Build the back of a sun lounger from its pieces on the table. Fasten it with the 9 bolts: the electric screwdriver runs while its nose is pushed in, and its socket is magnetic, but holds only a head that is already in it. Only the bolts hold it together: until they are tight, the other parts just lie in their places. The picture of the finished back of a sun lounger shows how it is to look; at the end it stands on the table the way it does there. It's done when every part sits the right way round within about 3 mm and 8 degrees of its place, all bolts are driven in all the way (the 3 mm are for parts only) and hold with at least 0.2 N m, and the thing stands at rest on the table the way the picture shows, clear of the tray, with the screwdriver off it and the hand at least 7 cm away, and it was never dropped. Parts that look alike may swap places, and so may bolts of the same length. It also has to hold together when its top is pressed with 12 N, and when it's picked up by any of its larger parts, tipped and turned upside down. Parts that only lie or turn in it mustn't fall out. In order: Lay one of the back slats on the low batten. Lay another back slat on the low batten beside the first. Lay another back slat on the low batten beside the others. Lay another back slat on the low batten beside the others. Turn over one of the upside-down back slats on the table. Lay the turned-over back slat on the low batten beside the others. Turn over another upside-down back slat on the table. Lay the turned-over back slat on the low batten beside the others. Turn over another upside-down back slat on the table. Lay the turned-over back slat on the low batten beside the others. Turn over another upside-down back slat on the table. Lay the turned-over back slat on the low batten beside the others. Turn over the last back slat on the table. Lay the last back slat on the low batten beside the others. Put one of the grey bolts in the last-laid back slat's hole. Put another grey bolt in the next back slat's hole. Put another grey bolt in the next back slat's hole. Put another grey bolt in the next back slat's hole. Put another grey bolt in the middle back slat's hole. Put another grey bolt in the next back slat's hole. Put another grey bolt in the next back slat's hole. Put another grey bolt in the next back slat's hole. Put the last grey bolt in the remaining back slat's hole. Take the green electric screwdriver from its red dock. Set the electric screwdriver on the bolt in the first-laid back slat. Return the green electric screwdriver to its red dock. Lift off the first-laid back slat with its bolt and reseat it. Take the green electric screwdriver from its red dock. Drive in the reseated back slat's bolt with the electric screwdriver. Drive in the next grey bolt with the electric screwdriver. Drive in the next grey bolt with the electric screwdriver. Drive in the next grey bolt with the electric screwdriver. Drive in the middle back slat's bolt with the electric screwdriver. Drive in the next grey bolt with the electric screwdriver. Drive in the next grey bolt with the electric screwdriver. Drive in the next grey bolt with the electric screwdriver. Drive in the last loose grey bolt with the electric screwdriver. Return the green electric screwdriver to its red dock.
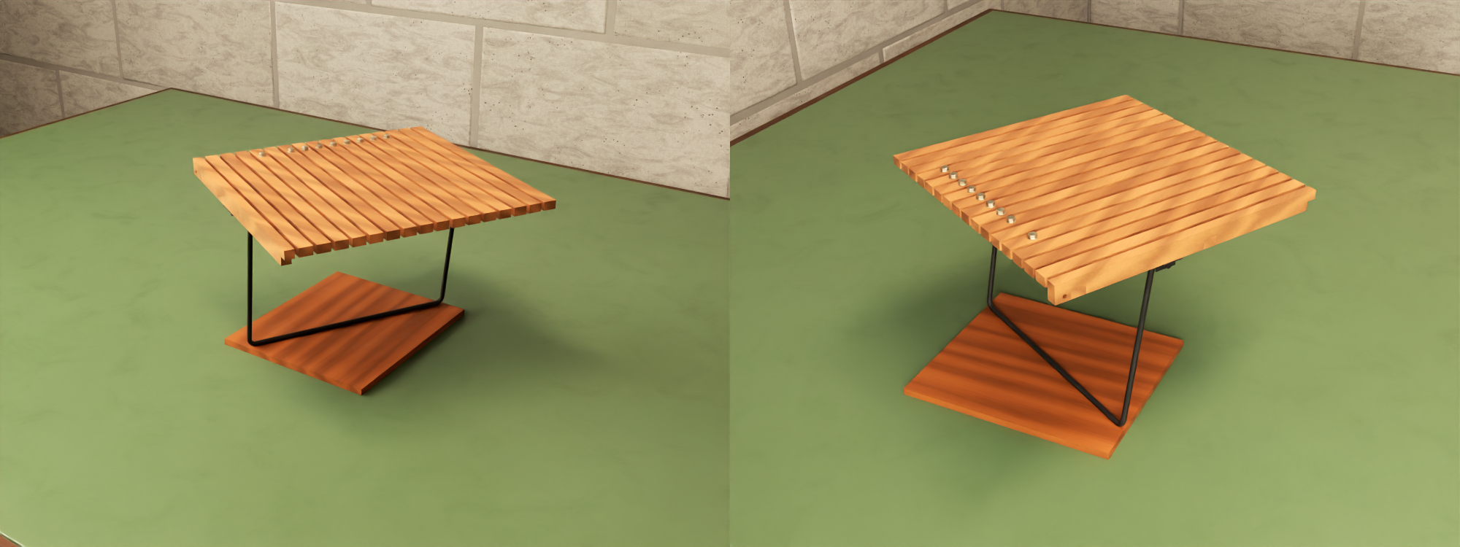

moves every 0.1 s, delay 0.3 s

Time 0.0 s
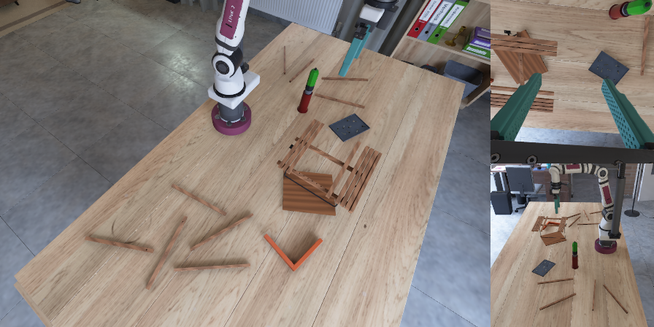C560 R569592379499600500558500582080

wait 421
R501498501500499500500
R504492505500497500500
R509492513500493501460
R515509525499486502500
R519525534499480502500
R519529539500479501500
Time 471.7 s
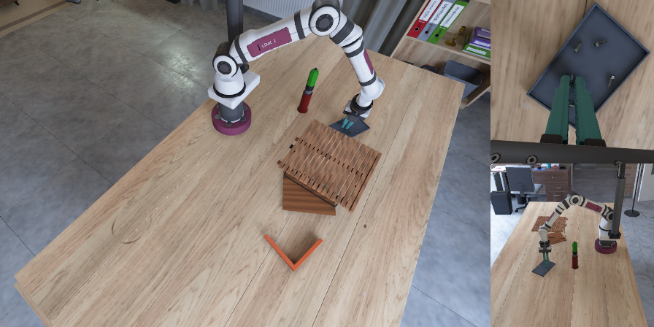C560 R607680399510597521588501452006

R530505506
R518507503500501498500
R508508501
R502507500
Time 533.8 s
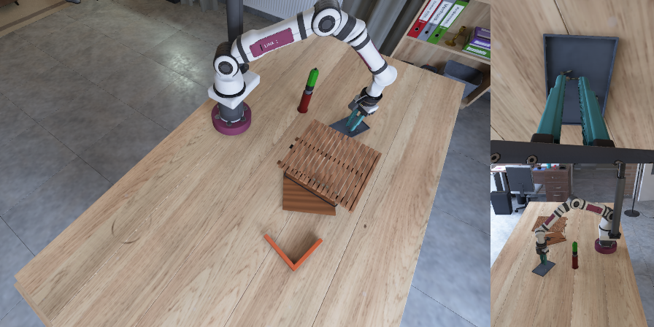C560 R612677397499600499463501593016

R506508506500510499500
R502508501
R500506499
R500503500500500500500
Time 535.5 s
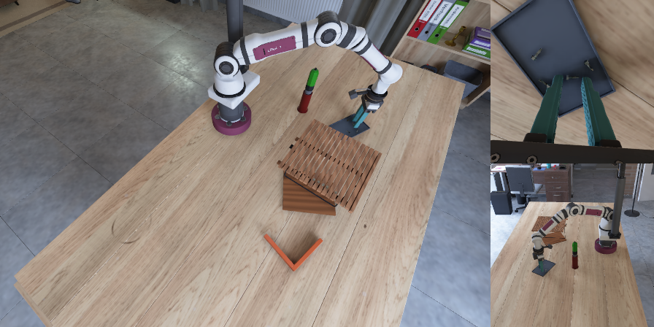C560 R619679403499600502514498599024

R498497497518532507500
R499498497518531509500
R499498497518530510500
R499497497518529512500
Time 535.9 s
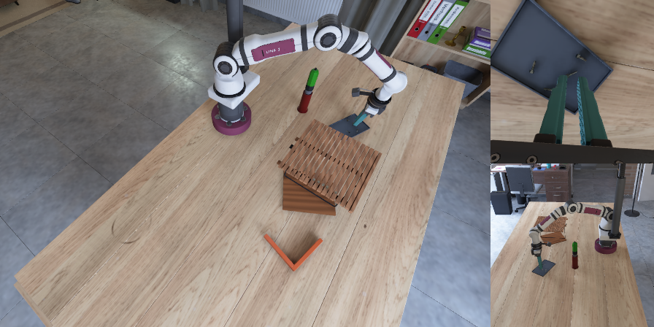C560 R619676402501597523552480583013

R499498497518528514500
R499498498519527515500
R499498498518525516500
R499498498517522517500
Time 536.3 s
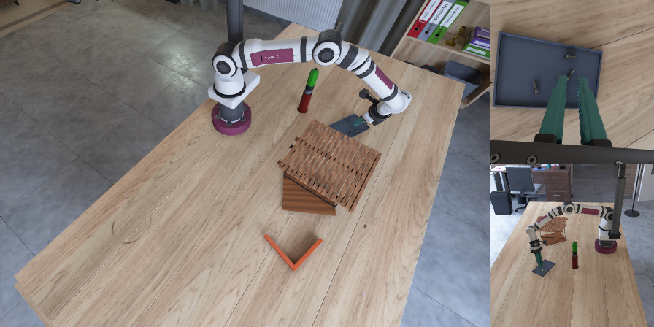C560 R618675401503588548586474543013

R499499498514518515500
R499499499509511509500
R499500500504504503500
hold
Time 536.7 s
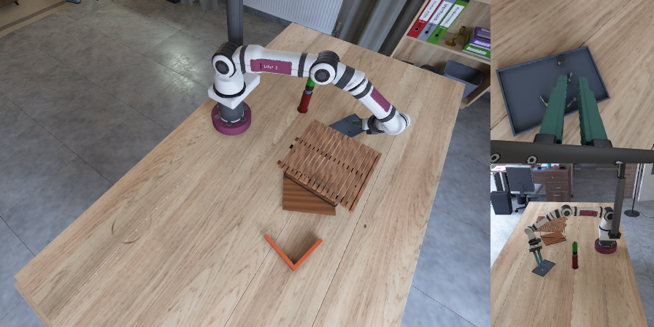C560 R618674400505573568600492502013

R500500500500500500500
hold
hold
hold
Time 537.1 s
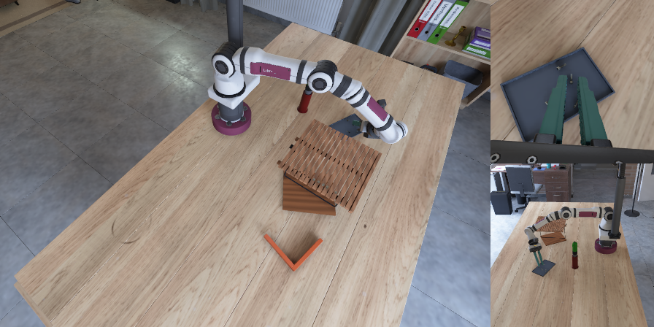C560 R617674399506568573600500491013

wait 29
R500504504500499500500
R500510509500497500500
R500512509
R501509507500498500500
R500507504
R500505501
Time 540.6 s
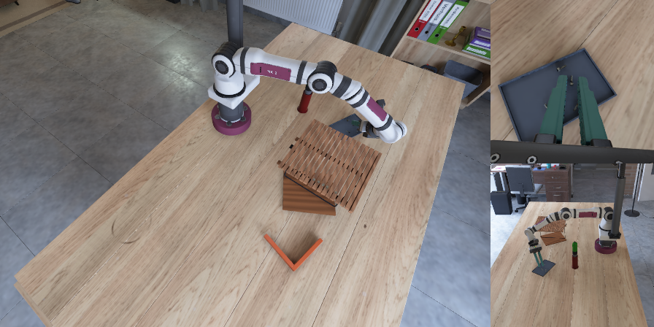C560 R617676401505568573600500493013

R500503500
hold
R500501500
R500501500500500500487
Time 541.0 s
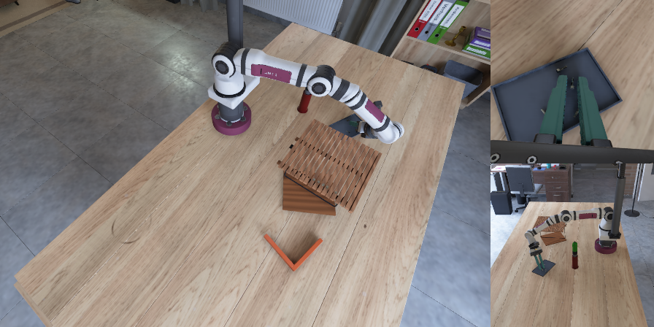C560 R617679403503568574600500495013

hold
hold
hold
hold
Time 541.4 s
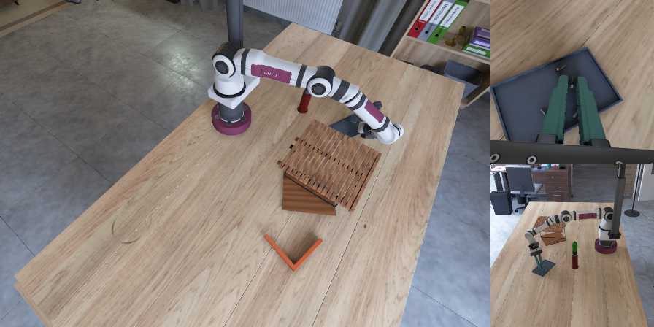C560 R617680403503568574600500495007

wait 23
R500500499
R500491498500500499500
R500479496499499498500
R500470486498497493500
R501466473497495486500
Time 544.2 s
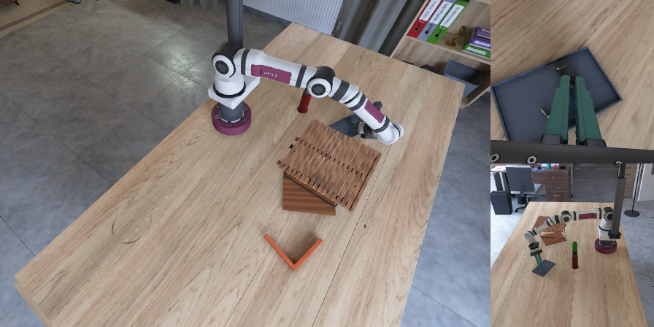C560 R617679403503567574600500495006

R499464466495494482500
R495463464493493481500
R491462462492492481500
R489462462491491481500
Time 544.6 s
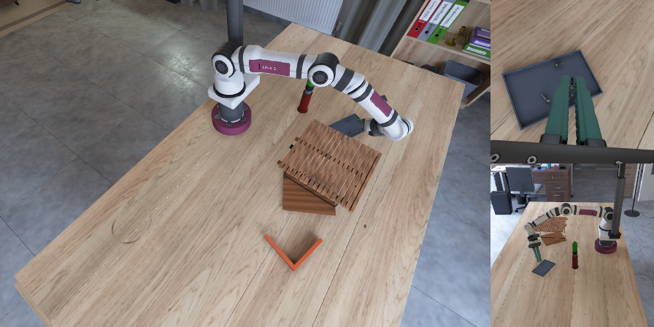C560 R618666394511569571599484500007

R485463464490491481500
R482463465489491482500
R480464466487491483500
R479464467486491483500
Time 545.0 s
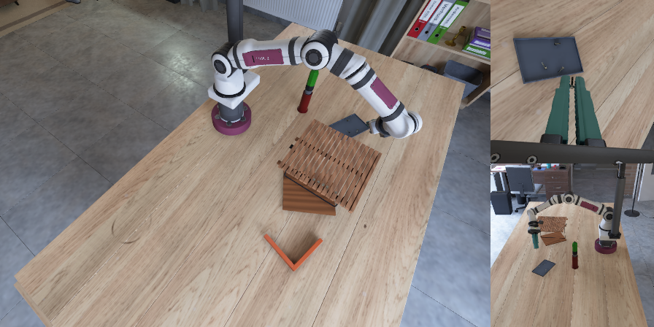C560 R614649378525573564589456515006

R476467467485490483500
R471471466484489484500
R467476465482489484500
R465482464480488485500
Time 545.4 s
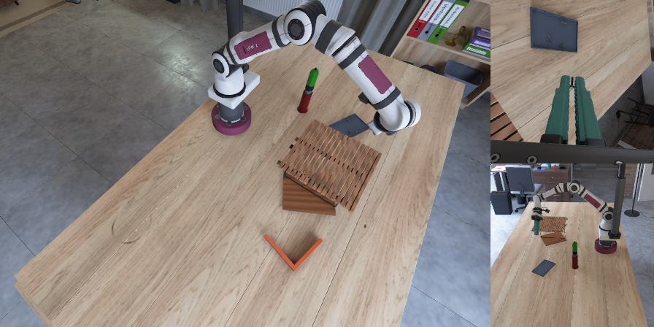C560 R605633363538575553571439535006

R464488464479487487500
R463495465478487488500
R460500466478486490500
R458504468477486492500
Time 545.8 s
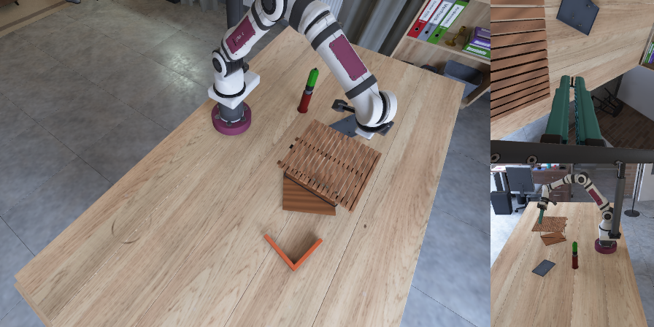C560 R592624349549577541550437560006

R457508469477486494500
R455511470478486495500
R454513471478485497500
R454514474477485499500
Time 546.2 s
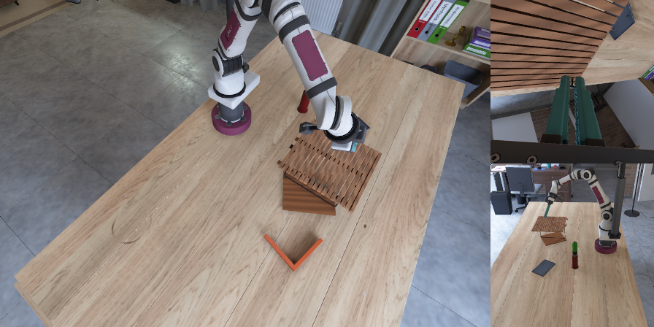C560 R573624333556579523522458588006

R459514479480487500500
R466514484484490501500
R479513491490494502500
R491513497495497501500
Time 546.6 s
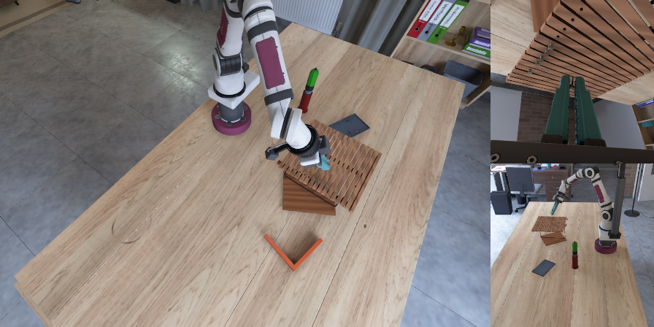C560 R553629322557582509500489599006

R497509499
R499504500
hold
R500501500
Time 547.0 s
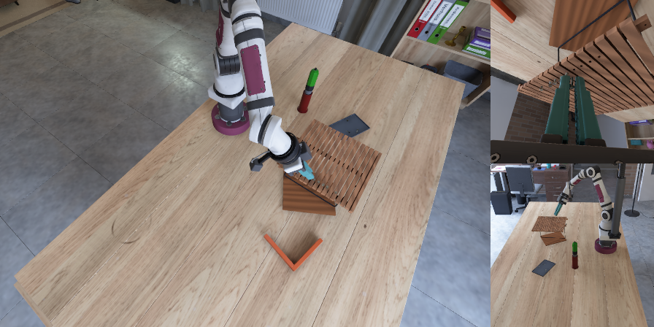C560 R545634319556583503492502600006

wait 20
R499501500
R499503500
R499503500
R499502501
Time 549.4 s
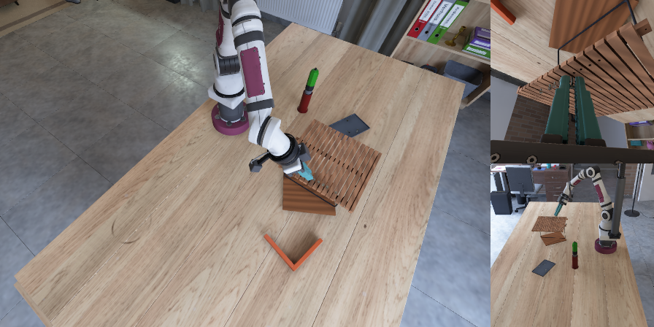C560 R545635319556583503492502600006

R500502501
R500502501
hold
R500501500
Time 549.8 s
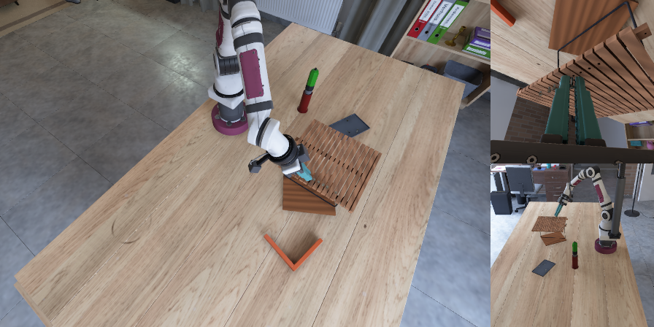C560 R545636319556583503492502600006

R500502500
hold
R500501500
R500501500
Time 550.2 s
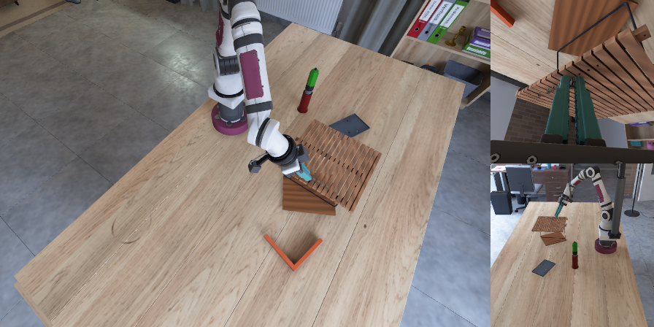C560 R545637319556583503492502600006

R500501500
hold
hold
hold
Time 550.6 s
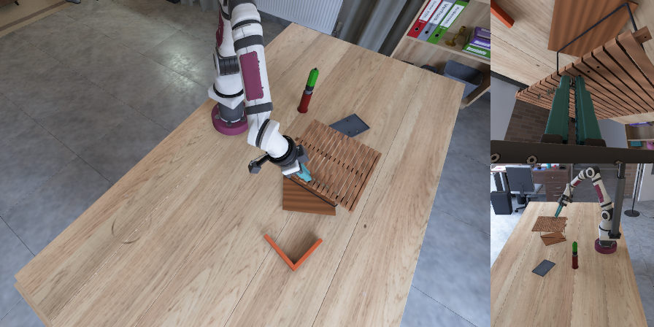C560 R545637319556583503492502600006

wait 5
R500500500500500500514
R500500500500500500507
hold
hold
hold
hold
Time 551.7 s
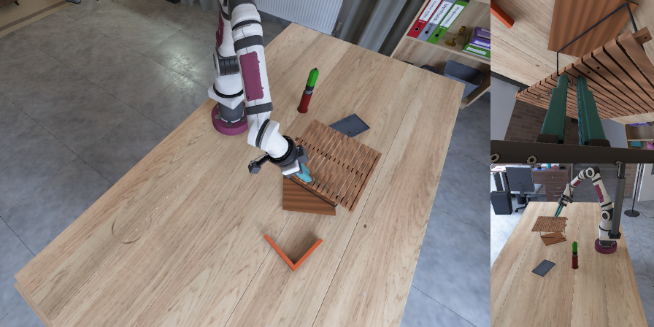C560 R545638319556583503492502600011

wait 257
R500499500
R501490501501501501500
R504480503503502502500
R518482509505504504500
R535488515508507507500
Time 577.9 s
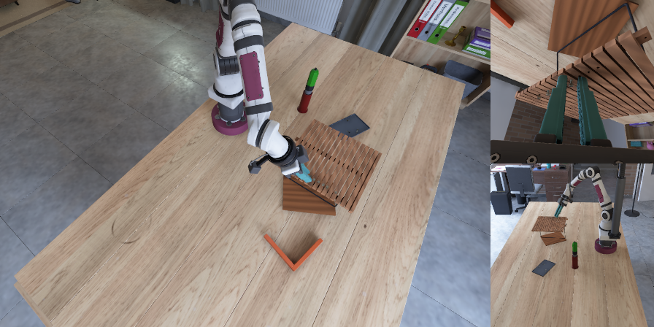C560 R545637319556583503492502600013

R543491519509509508500
R544490522508510507500
R543489525506510506500
R542488527505510506500
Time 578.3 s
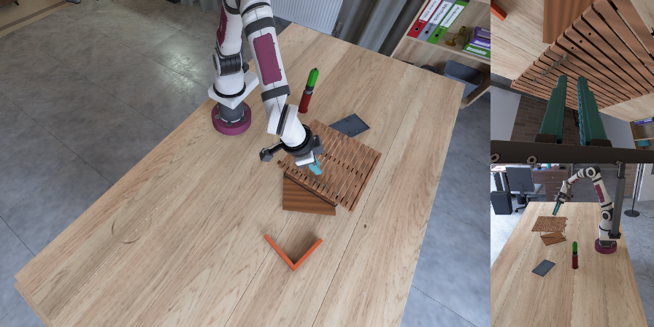C560 R553630323550586506499494600013

R540487527504511505500
R539487527503512503500
R539490530503512503500
R539494533503512503500
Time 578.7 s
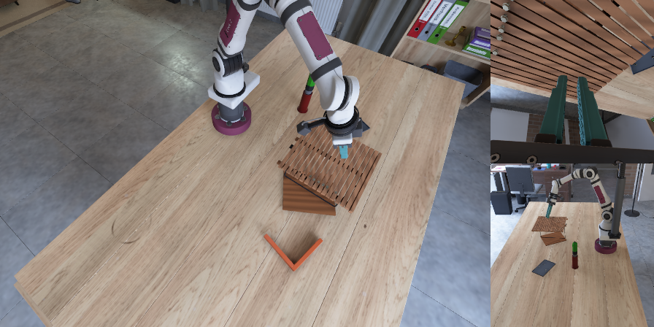C560 R571626333541591507515485598013

R538501534504512503500
R536507535504512504500
R533514536504512505500
R530521536504511505500
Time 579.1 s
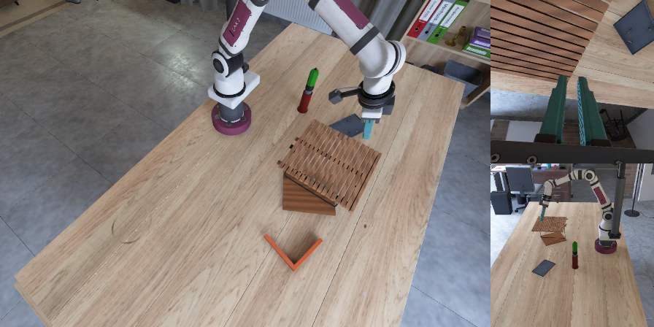C560 R588622346536593504534483592013

R525529534504510506500
R521535532503509507500
R515539530502508507500
R510541529502508507500
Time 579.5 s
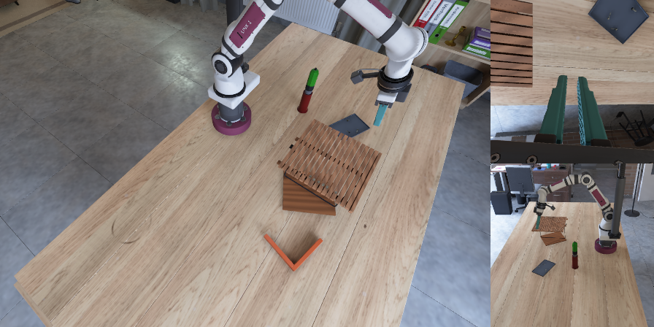C560 R603627361528596503552483584013

R507543528502507508500
R505544526501506508500
R502544526500506508500
R500543526500506508500
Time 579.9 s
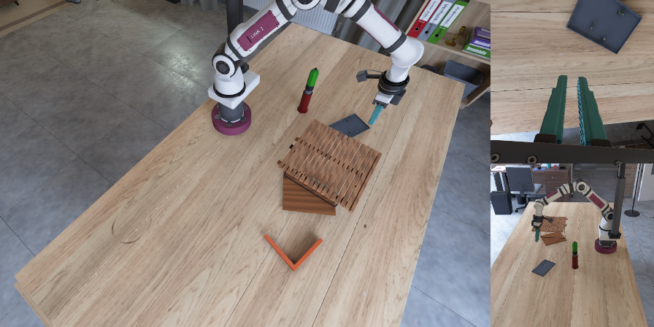C560 R609641373518598502563486577013

R498541523499506507500
R497536519499504505500
R498524511500502502500
R499512504
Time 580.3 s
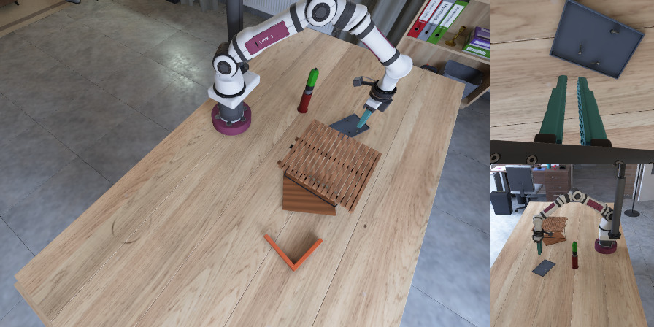C560 R611663386504600502572496569013

R500505501500500500500
hold
hold
hold
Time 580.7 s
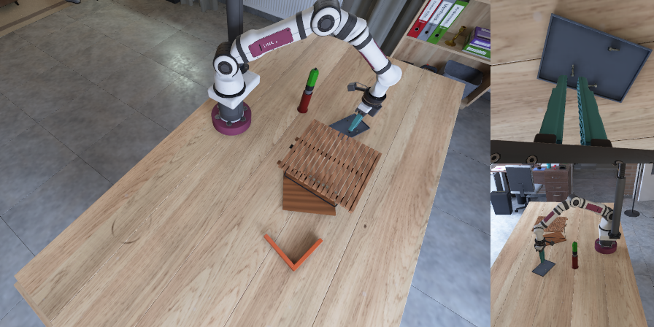C560 R610674392499600500575500566013

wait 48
R500503500500499500500
R500510500500496500500
R501514500500495500500
R501512500500496500500
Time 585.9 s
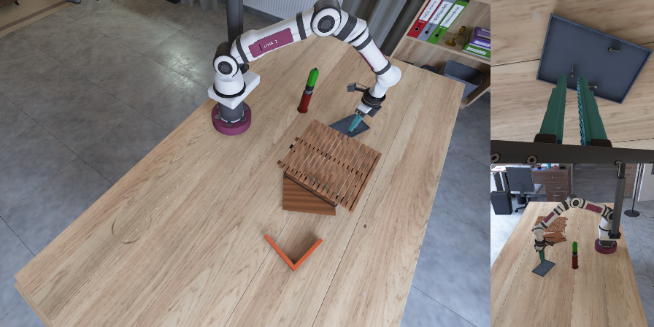C560 R610674392499600500575501566013

R500509500500497500500
R500506499
R500504499
hold
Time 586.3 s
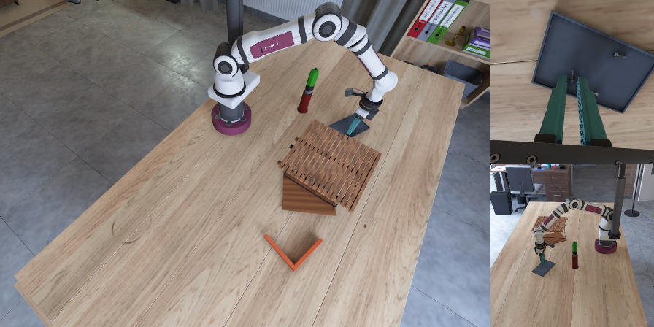C560 R611679392499600500571501570013

R500501500
hold
R500500500500500500487
R500500500
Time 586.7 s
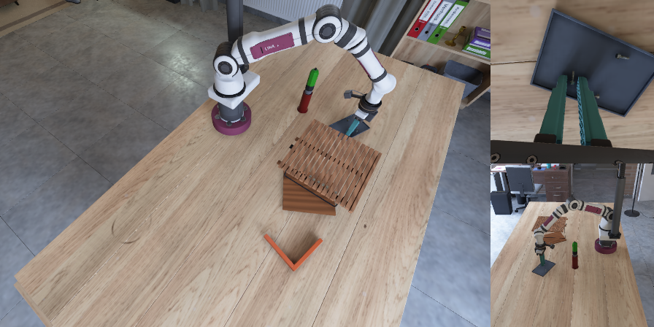C560 R611681391499600500570501571013

hold
hold
hold
hold
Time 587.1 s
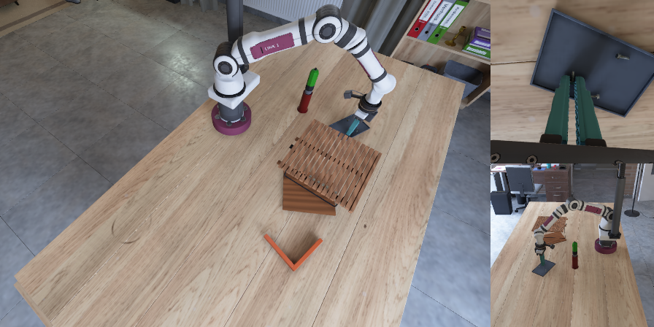C560 R611681391499600500570501571006

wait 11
R498494501500504500500
R495487503500509500500
R487489508500519500500
R480496512500530500500
R480502512500530501500
R484505510501523501500
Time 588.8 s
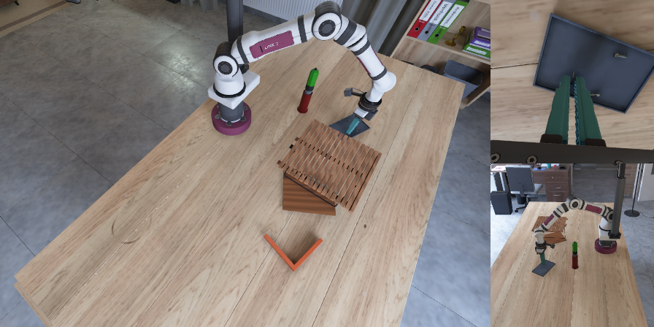C560 R610678392499600500575500566006

R490507506501514500500
R496508503
R499506501
R500504500
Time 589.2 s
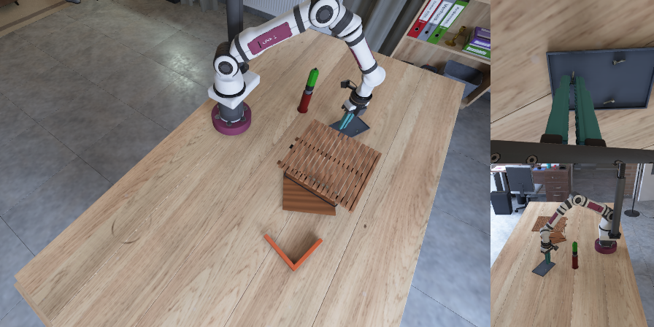C560 R602678397499600500595500531006

hold
R500501500500500500514
R500500500500500500507
hold
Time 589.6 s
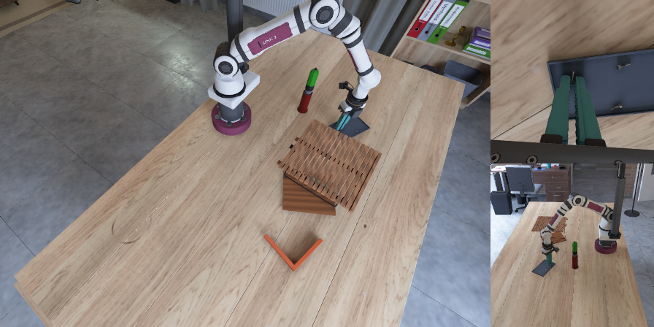C560 R600681397499600501596500527006

hold
hold
R500494499503500501500
R501486498509500503500
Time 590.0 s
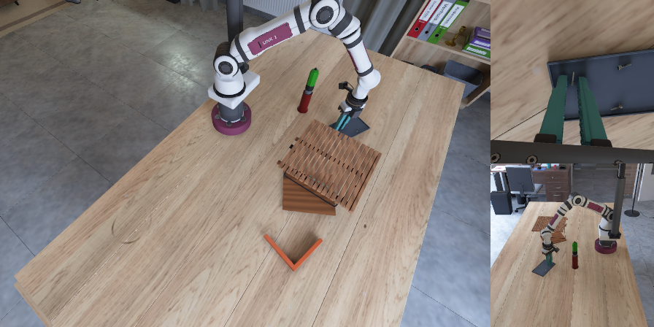C560 R600681397499600501596500527013

R500487498518500506500
R500492498528501508500
R501494498532501508500
R502494498532500508500
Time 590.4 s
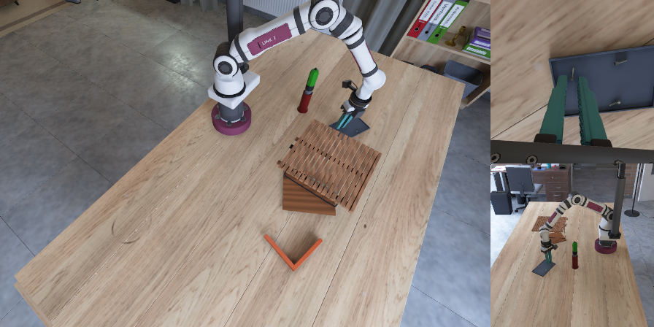C560 R601677397496599511596501527013

R502496498530500507500
R501498498526500507500
R500499498518500505500
R500500500510501502500
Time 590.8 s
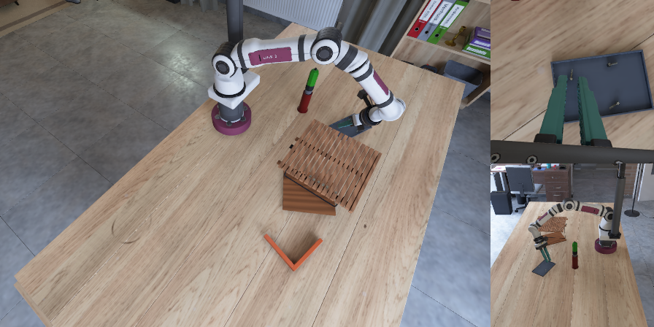C560 R601674396485583553596501527013

hold
hold
hold
hold
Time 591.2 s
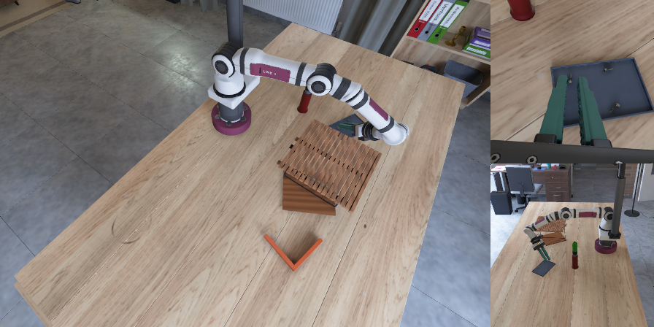C560 R602674395481568571597500526013

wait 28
R499503502
R497509507
R497511508
R498509506
R498507503
